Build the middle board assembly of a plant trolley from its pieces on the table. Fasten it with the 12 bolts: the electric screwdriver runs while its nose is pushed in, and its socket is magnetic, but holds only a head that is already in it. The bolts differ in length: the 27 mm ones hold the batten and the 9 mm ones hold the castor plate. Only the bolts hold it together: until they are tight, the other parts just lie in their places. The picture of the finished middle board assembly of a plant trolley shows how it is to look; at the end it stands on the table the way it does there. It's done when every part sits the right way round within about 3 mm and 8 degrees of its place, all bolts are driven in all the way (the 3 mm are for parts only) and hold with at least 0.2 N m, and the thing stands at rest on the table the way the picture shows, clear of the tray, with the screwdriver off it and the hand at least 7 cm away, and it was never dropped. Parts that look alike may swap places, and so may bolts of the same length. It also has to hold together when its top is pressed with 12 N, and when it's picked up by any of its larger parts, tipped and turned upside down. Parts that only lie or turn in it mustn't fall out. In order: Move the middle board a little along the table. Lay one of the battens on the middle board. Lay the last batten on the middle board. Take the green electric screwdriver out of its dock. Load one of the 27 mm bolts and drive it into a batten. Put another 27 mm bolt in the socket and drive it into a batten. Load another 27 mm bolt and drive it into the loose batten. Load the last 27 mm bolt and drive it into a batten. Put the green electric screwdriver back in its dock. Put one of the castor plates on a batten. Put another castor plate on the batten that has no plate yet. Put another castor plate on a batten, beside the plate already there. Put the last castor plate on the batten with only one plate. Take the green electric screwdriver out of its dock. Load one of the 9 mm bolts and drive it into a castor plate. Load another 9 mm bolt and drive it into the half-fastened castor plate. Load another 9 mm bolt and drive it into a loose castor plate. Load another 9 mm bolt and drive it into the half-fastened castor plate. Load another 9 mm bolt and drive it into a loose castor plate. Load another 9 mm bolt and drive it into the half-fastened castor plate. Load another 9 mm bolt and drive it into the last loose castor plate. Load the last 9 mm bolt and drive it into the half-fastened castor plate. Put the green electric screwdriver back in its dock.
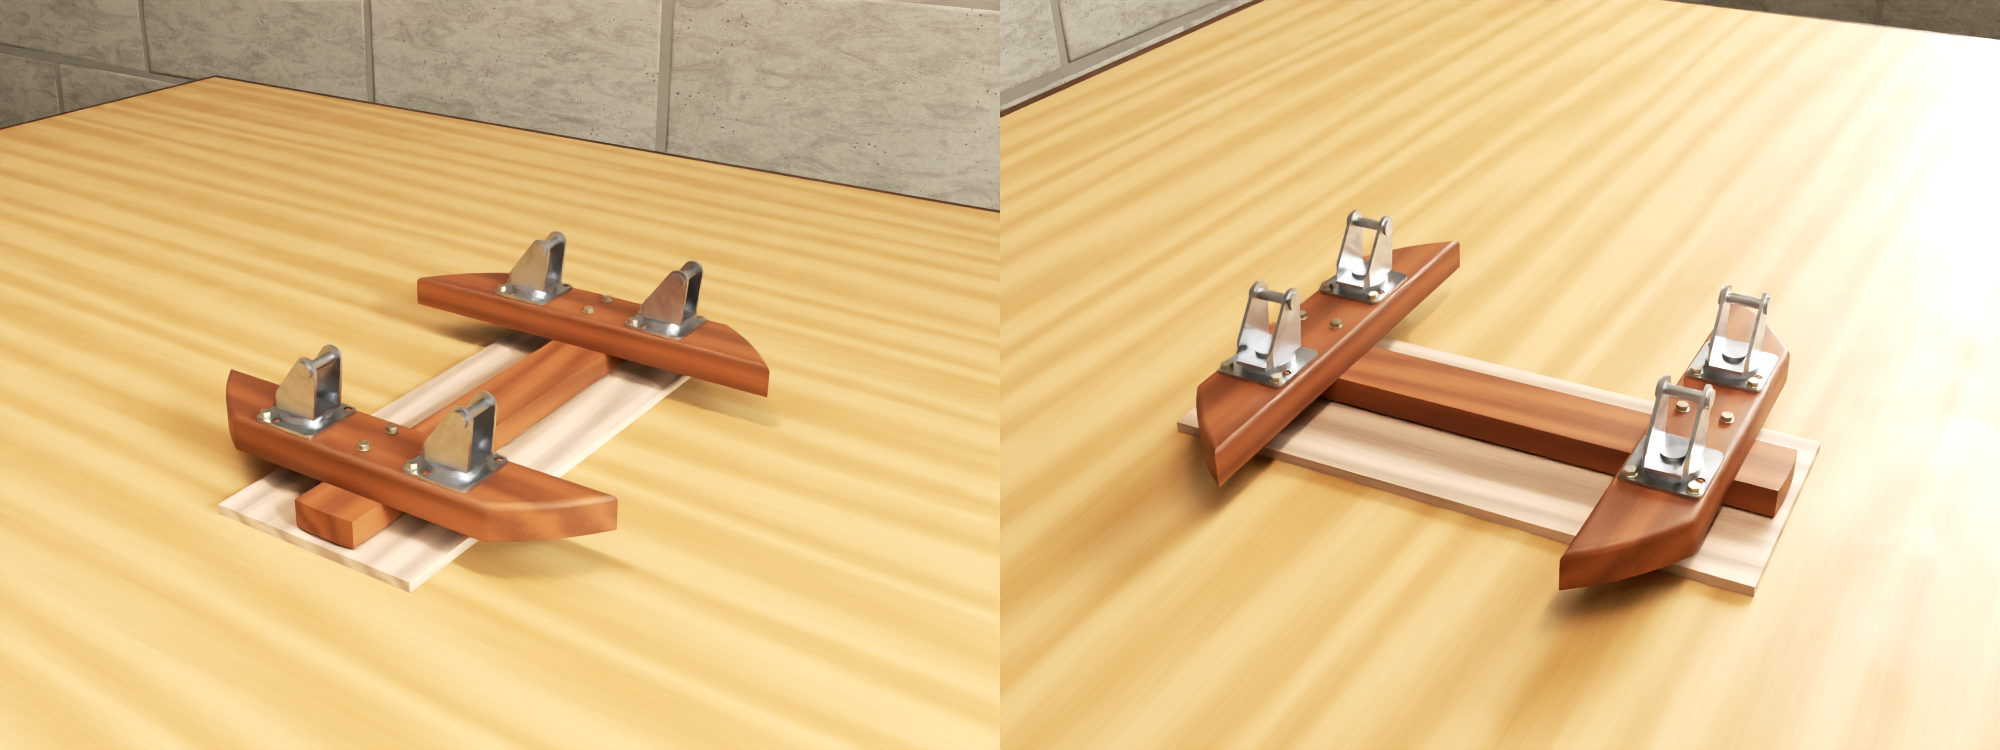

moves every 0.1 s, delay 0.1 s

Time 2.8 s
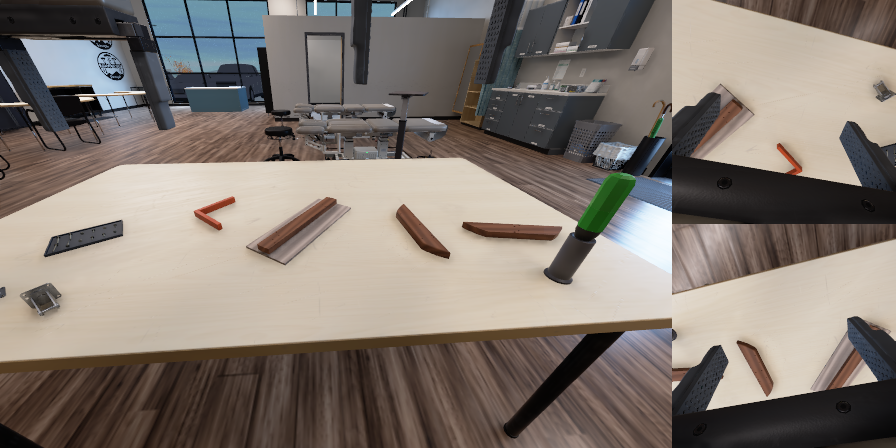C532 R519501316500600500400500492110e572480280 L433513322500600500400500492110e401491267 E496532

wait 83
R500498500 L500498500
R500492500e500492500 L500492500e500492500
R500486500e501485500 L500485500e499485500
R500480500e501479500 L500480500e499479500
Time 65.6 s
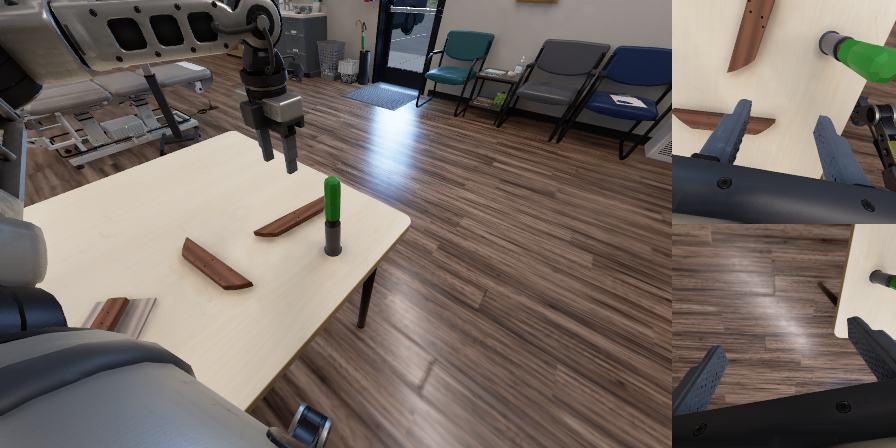C545 R561499296500600500410500543110e590477239 L474565354500600500576500435058e412513317 E525545

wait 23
L500503501500500500510
L499507504500501500500
L498515508500502500500
L498524512500502500500
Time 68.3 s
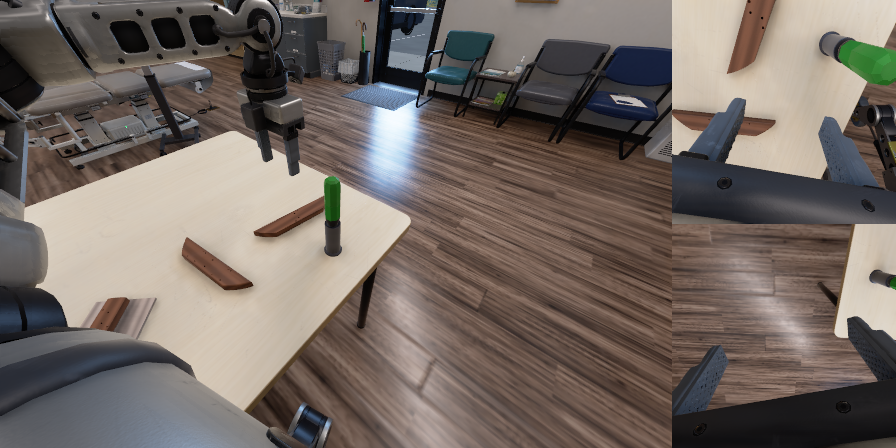C545 R561499296500600500410500543110e590477239 L473566355500600500576500435068e412514317 E525545

L497532516500503500500
L497538519500504500500
L497542521500505500500
L496543521501505500500
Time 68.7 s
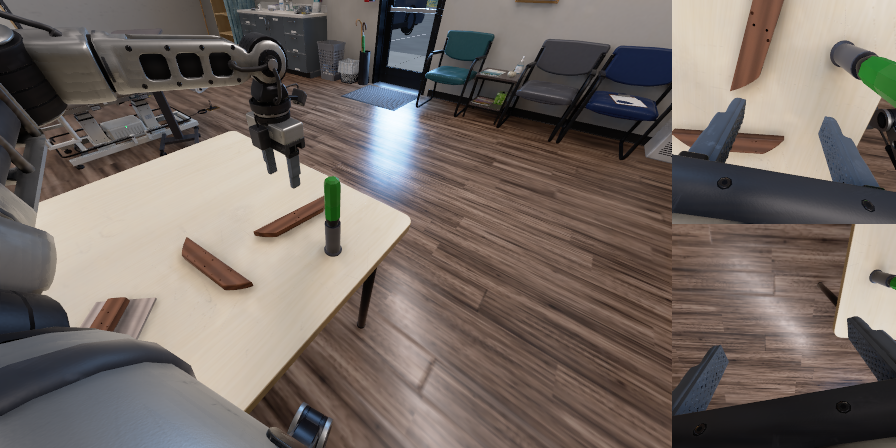C545 R561499296500600500410500543110e590477239 L472582363499600500572500431068e416520321 E525545

L496543521501504499500
L496542520501504499500e513514508
Re500500500 L496541519501504500500
L497540518500504500500
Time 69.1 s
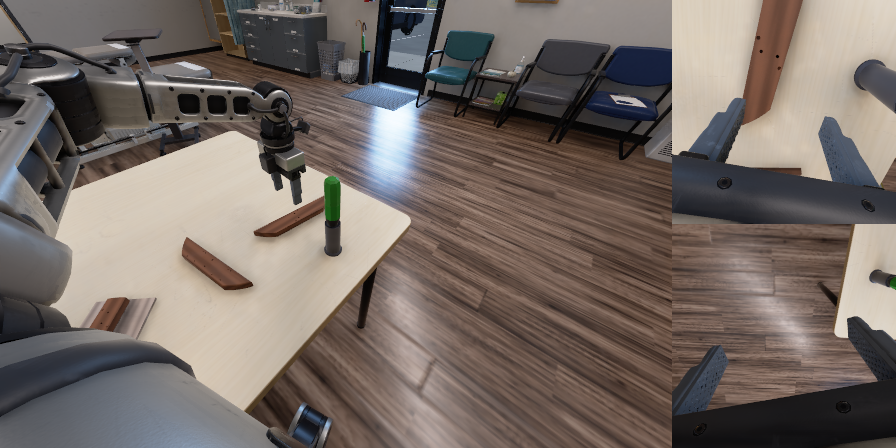C545 R561499297500600500410500543110e590477239 L470600372500600500567500426068e421527324 E525545

L498536515500504500500
L498531510
L499522507501501499500
L500514503
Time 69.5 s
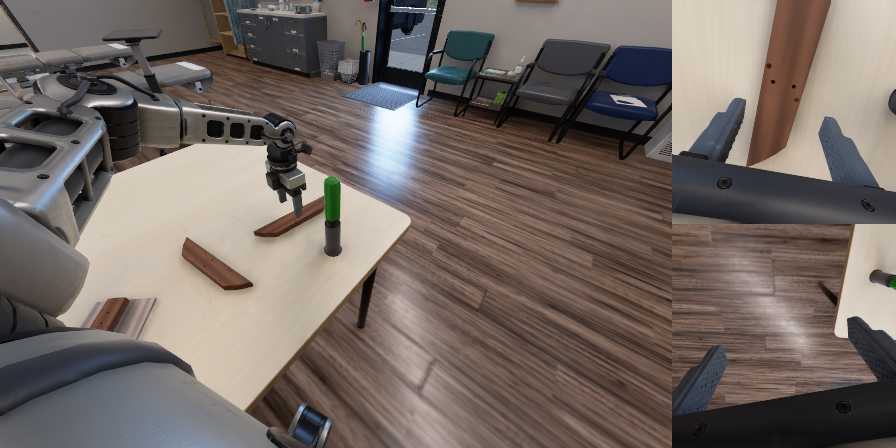C545 R561499297500600500410500543110e590477239 L469615377499600500564500423068e427533326 E525545

L501507501
hold
L500500500
hold
